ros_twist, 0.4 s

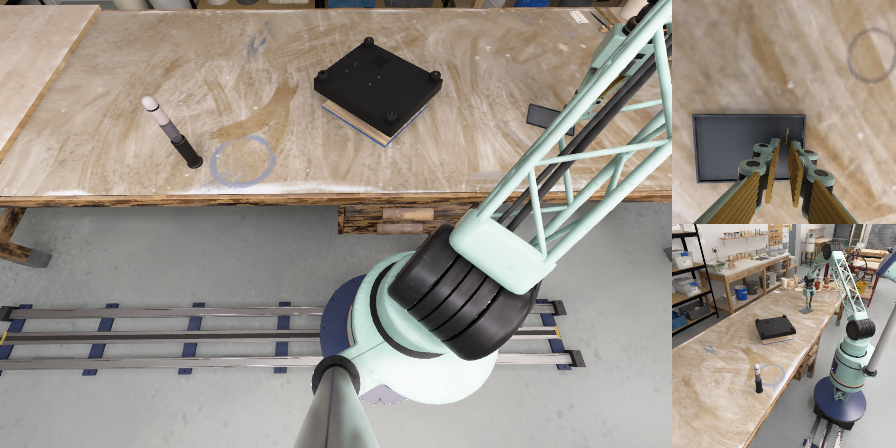R 304 -797 28, -11 2 -99, -83 -55 8, 14. Base. Head -26 65. Camera 34 183 653, 38 -19 -91, -44 -90 0

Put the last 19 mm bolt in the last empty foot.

twist: {linear: {x: -0.001, y: -0.002, z: -0.004}, angular: {x: 0.07, y: -0.15, z: -0.08}}
gripper: {position: 0.014}
cmd_vel: {linear: {x: 0.000, y: 0.000}, angular: {z: 0.000}}
head: {pan: 0.00, tilt: 0.00}
